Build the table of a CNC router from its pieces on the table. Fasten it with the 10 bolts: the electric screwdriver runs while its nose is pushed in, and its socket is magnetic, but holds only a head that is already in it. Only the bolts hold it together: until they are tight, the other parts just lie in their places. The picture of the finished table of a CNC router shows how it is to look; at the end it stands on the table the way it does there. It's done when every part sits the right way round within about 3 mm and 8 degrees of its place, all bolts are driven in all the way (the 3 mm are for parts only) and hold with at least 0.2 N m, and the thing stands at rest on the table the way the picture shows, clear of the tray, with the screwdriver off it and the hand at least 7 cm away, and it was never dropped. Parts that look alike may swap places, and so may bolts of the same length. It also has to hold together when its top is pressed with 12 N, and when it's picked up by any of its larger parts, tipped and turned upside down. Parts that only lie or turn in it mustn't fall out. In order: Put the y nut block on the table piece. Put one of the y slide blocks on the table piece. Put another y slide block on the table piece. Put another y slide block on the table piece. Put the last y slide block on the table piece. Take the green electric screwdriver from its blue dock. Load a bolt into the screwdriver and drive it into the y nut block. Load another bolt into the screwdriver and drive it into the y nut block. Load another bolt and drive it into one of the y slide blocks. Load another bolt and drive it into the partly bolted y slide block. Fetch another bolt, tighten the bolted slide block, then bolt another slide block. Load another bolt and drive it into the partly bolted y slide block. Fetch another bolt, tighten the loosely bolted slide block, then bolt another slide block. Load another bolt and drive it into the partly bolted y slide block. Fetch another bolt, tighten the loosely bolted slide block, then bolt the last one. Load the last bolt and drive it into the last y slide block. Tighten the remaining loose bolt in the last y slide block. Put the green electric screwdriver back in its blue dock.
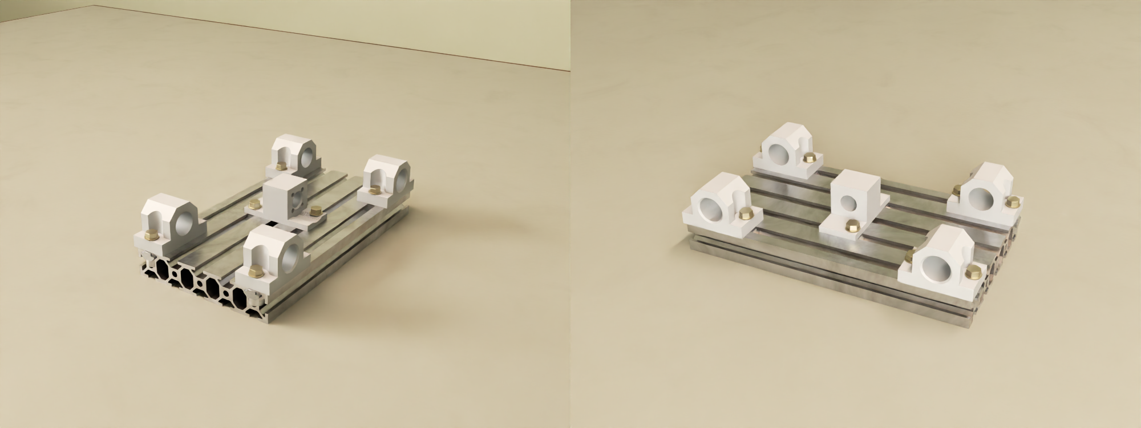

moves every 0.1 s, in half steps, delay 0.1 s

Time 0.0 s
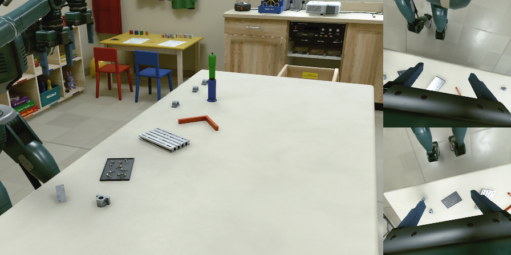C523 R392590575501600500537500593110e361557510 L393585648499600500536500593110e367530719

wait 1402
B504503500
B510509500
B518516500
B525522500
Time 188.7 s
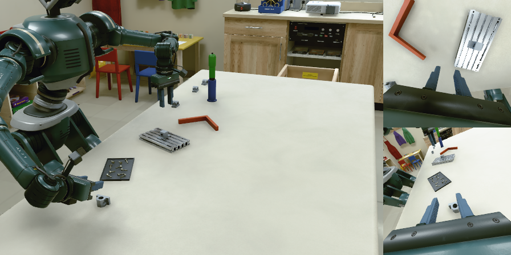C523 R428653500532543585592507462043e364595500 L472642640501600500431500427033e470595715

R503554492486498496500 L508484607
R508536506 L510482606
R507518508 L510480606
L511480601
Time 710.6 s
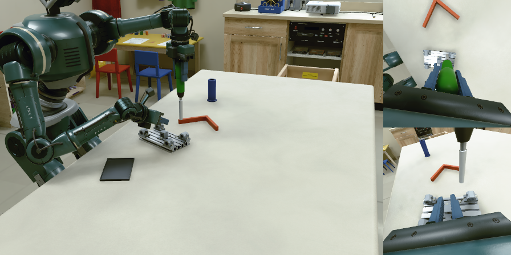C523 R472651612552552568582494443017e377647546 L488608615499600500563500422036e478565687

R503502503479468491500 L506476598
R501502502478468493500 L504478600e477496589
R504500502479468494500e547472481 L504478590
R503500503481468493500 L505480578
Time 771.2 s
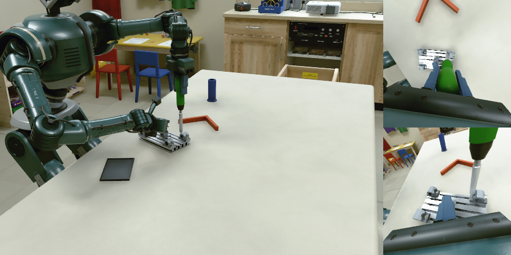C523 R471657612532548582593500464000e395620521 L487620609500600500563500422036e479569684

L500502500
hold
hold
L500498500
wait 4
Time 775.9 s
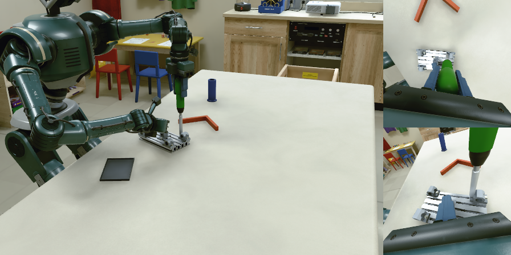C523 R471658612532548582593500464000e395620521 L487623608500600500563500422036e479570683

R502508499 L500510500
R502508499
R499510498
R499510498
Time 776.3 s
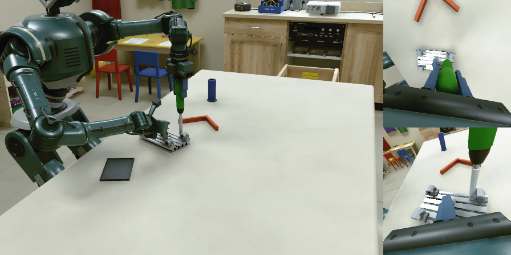C523 R471659612532548582593500464000e394621522 L487623608500600500563500422036e479571683

hold
L500508500
hold
hold
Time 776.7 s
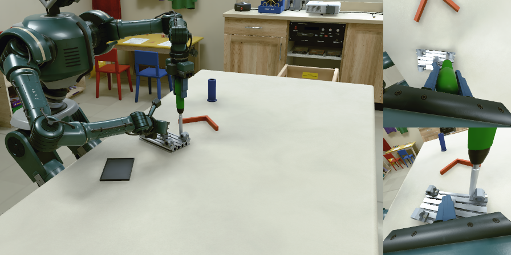C523 R471659612532547582593499464000e394621522 L487623608500600500563500422036e479571683

hold
hold
L502508499
hold
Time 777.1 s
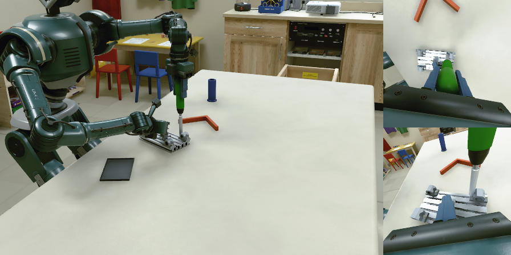C523 R471659612532547582593499464000e394621522 L487623608500600500563500422036e479571683

hold
L500508500
hold
hold
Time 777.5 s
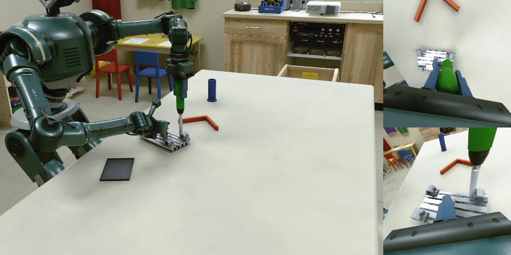C523 R471659612532547582593499464000e394621522 L487624608500600500563500422036e479571683

hold
hold
hold
L500508500
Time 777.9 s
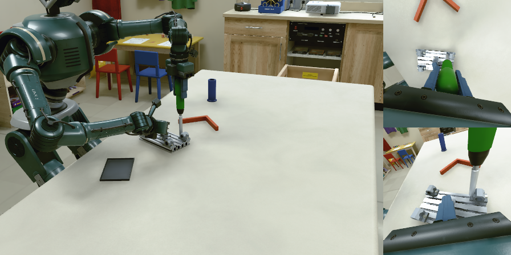C523 R471659612532547582593499464000e394621522 L487624608500600500563500422036e479571683

hold
hold
hold
L502508499
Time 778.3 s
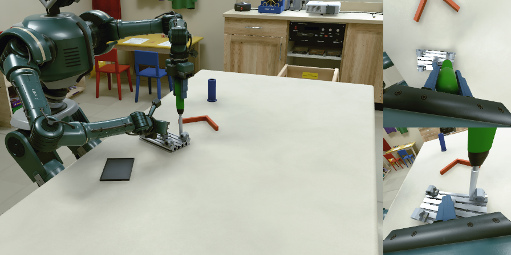C523 R471659612532547582593499464000e394621522 L487624608500600500563500422036e479571683

hold
L500508500
L500508500
hold
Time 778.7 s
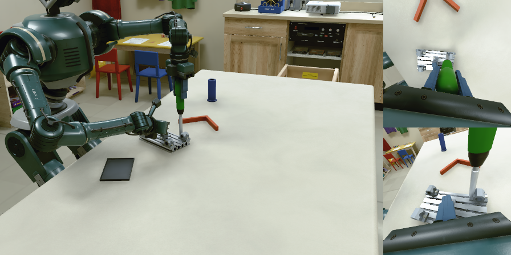C523 R471659612532547582593499464000e394621522 L487624608500600500563500422036e479571683

hold
L500508500
hold
hold
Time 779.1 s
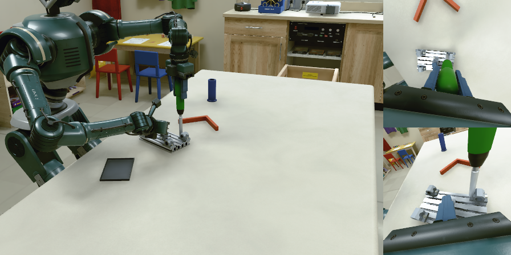C523 R471659612532547582593499464000e394621522 L487624608500600500563500422036e479571683

hold
L500508500
hold
hold
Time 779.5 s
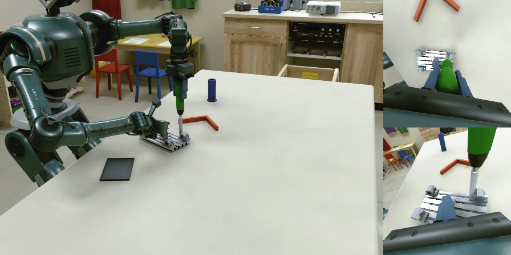C523 R471659612532547582593499464000e394621522 L487624608500600500563500422036e479571683

L502508499
hold
L500508500
L500508500
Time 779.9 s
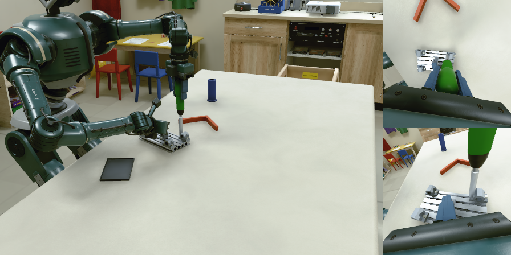C523 R471659612532547582593499464000e394621522 L487625608500600500563500422036e479571683

hold
hold
hold
L500508500
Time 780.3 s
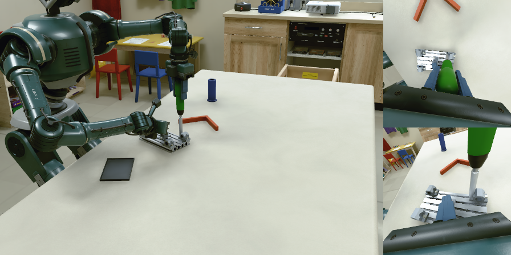C523 R471659612532547582593499464000e394621522 L487625608500600500564500423036e479571683

hold
hold
hold
hold
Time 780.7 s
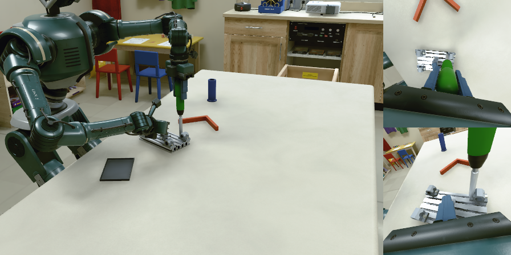C523 R471659612532547582593499464000e394621522 L487625608500600500563500422036e479572683

L502500499
L502490499
L500482500
L500474500
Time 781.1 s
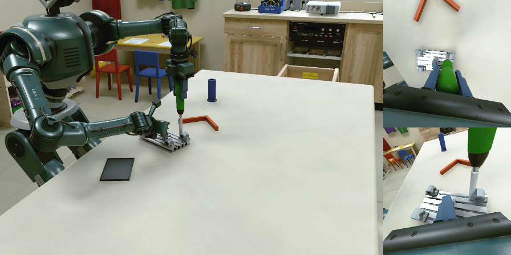C523 R471659612532547582593500464000e394621522 L487624608500600500563500422036e479571683

L505466496
L512466489
L520474480
L528488471
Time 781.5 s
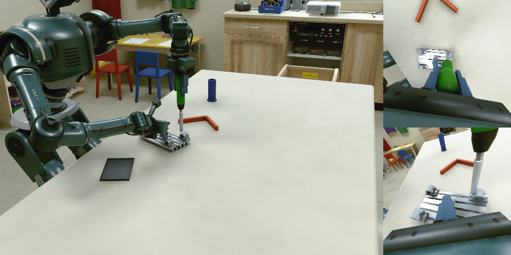C523 R471659612532547582593500464000e394621522 L488618607500600500563500422036e479569682

L523504475
L517514486e498500486
L509512495
L503504497
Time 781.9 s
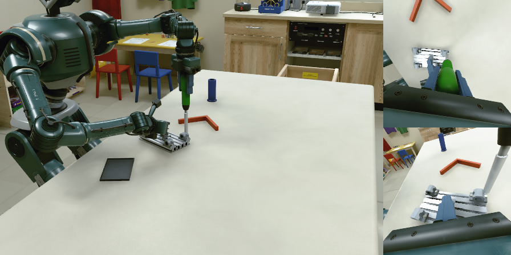C523 R471659612532547582593500464000e394622522 L493618603500600500563500422036e478569677

hold
hold
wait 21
L500500500
L501508502
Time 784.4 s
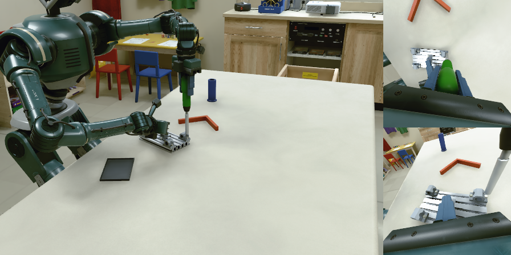C523 R471659612532547582593500464000e394622522 L493619602500600500563500422036e478569676

L501514502
L501514502
L501510502
L500508500
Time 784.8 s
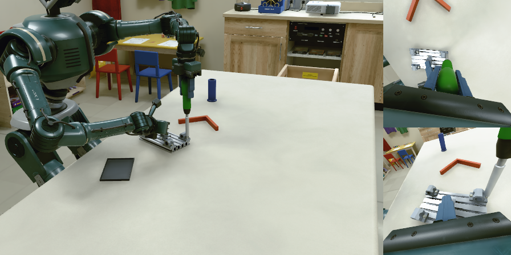C523 R471659612532547582593500464000e394622522 L493622603500600500563500422036e478570677

L500508500
hold
hold
hold
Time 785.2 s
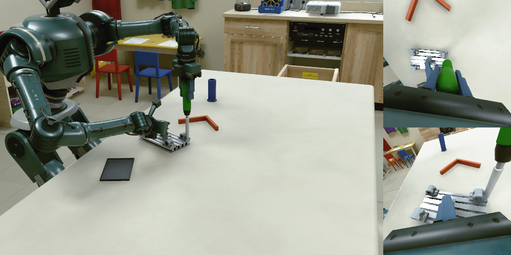C523 R471659612532547582593500464000e394622522 L493623603500600500563500422036e478571677

hold
hold
hold
hold
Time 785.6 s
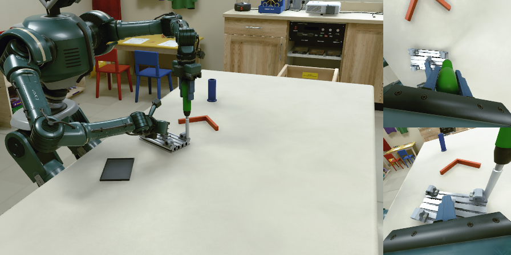C523 R471659612532547582593500464000e394622522 L493624603500600500563500422036e479571677

hold
hold
hold
hold
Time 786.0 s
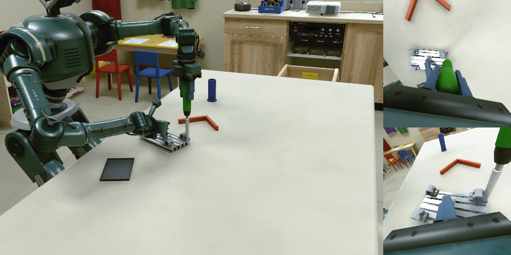C523 R471659612532547582593500464000e394622522 L493624603500600500563500422036e479571677

L500500500
L500502500
L500506500
L500510500
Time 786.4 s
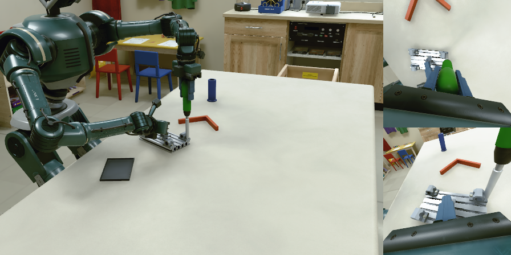C523 R471659612532547582593500464000e394622522 L493624603500600500563500422036e479571677

hold
hold
L501508502
hold
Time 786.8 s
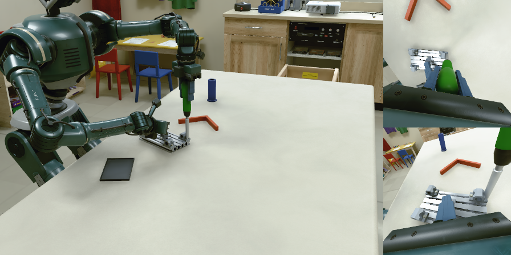C523 R471659612532547582593499464000e394622522 L493624603500600500563500422036e479571677

hold
L500508500
hold
hold
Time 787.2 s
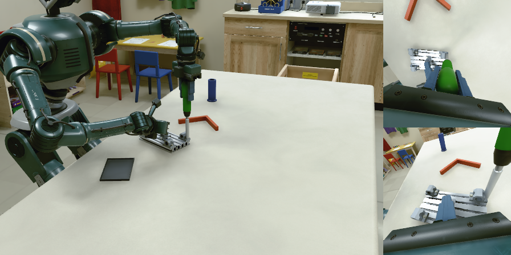C523 R471659612532547582593499464000e394622522 L493624603500600500563500422036e479571677

L500508500
hold
hold
hold
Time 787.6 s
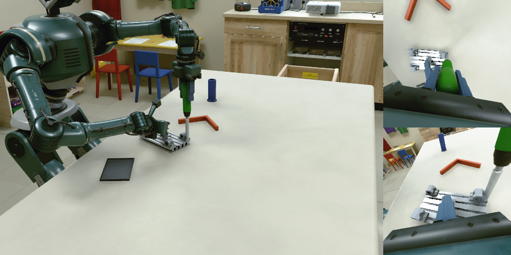C523 R471659612532547582593499464000e394622522 L493624603500600500563500422036e479571677

L500508500
L500510500
hold
hold
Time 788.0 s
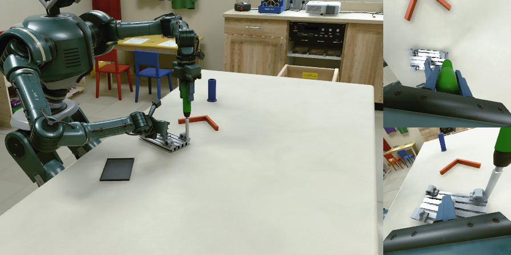C523 R471659612532547582593499464000e394622522 L493625603500600500563500422036e479572677

hold
hold
hold
L500510500
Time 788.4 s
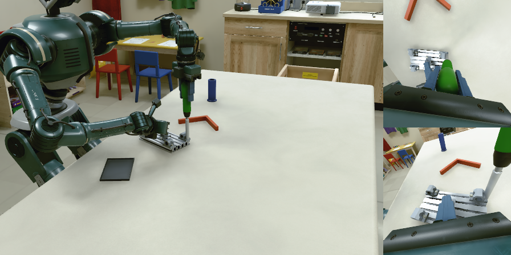C523 R471659612532547582593499464000e394622522 L493625603500600500563500422036e479572677

hold
hold
hold
hold
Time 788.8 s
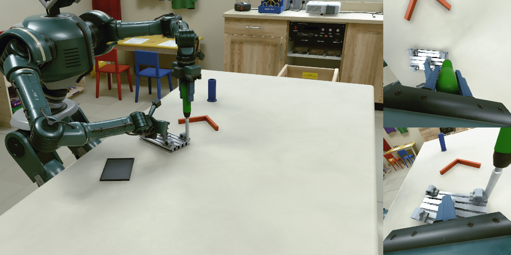C523 R471659612532547582593499464000e394622522 L493625603500600500563500422036e479572677

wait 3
L501506502
L501498502
L500488500
L500482500
L500472500
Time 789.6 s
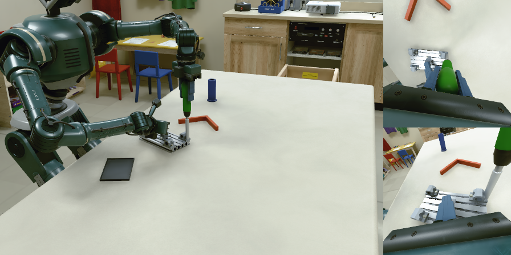C523 R471659612532547582593500464000e394622522 L493624603500600500563500422036e479571677

L500460500
R499506498 L501450504
R499490498 L506438522e497466518
R496470495498500501540 L513434545
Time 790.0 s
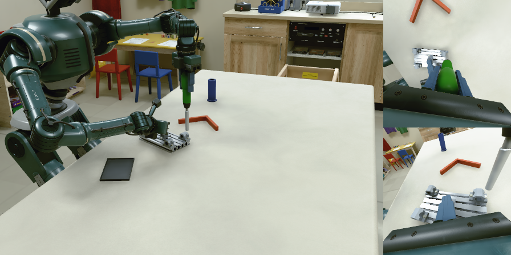C523 R471659612532547582593500464000e394622522 L493615604500600500563500422036e478568677

R487446479500500500540 L518448572
R476438460500500500540 L520472594
R466442442500500500540 L523484602e491498590
R458448433500500500540e445460452 L523488602
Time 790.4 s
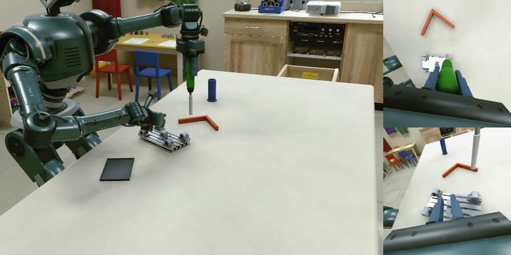C523 R468648606532548582593500463022e391616516 L497605620500600500563500422036e478564690

R454452429500500500534 L523488602
R455452427 L523488602
R457456429 L524490604
R458456430 L526490602
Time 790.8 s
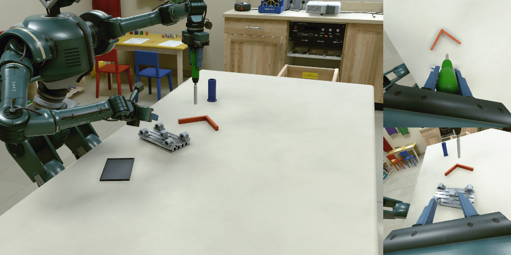C523 R458637590533548581593500463058e378607507 L502603643500600499563500422036e473564708

R463460439 L526488602e468502567
R468466451 L524488601
R477476464 L524490601
R486486475 L526492600
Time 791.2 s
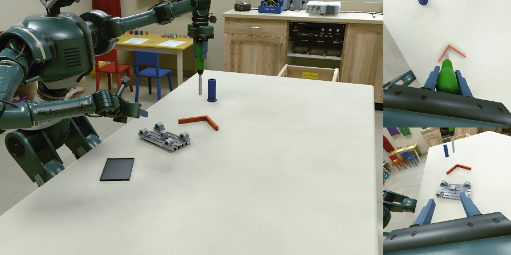C523 R451629577533548582593500463060e365600502 L507601665500600500563500422036e467566723

R492494488 L526492602
L524492604502500499500
R500500500 L523494602
L524496601e469502532
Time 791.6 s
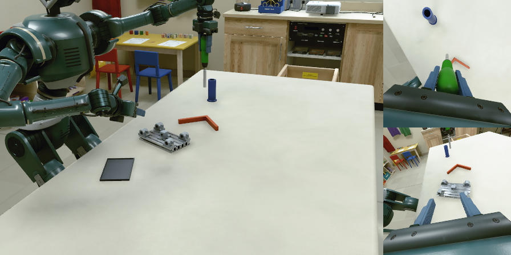C523 R449628575532548582593500463060e362598501 L512600687500600500563500422036e459569734

Re503498500 L524498601
L524496601
L524498601
L524502598
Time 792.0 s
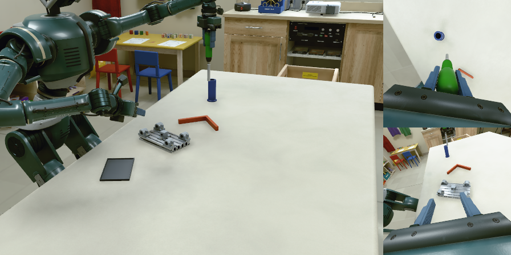C523 R450627575532548582593500463060e363598501 L516600707500600500563500422036e453569740

L520500586
L515500572
L509506547
L507514523
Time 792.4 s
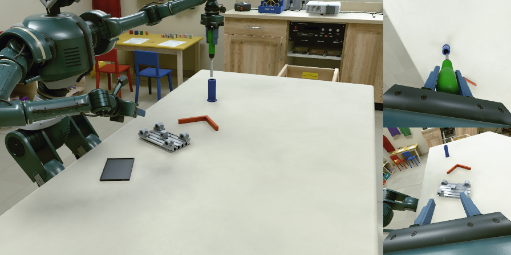C523 R450628575532548582593500463060e362598501 L521600727500600500563500422036e451570742

L504512507
hold
hold
hold
hold
